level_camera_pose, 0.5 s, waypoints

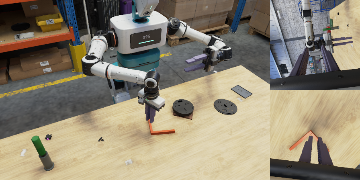R 77 819 725, 1 100 0, -73 0 69, 15. L 268 597 885, -89 1 -45, 1 100 0, 39. Base. Camera 927, 0 65 76, 100 0 0
R519705431501600500427500569015 L567649471411501455501600500039 B500500500

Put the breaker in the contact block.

R512705431501600500430500572015 L562649468409501459501600500039 B500500505
